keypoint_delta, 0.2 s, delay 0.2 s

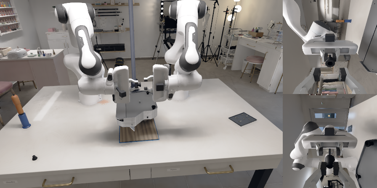R -35 376 808, 100 0 7, 0 100 0, 13. L 19 375 812, -100 0 -7, 0 100 -1, 38. Camera 695, -1 47 88, 100 2 0

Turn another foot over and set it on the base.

R500500500500513500500486500 L477501499500510499499490499
